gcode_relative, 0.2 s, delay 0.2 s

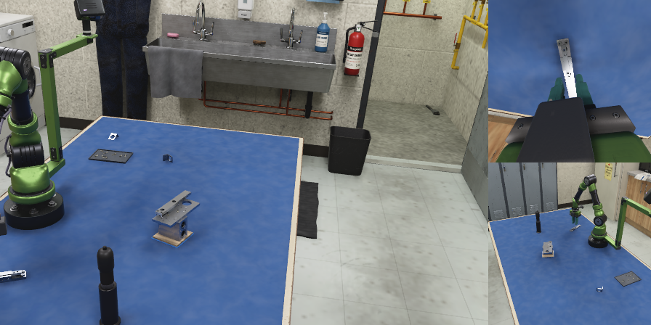R 66 -313 63, 0 0 -100, 49 -87 0, 26. Camera 770 -1210 832, -10 90 -42, 99 14 6

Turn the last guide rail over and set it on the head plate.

G91 G1 X-0.3 Y-1.1 Z-2.4
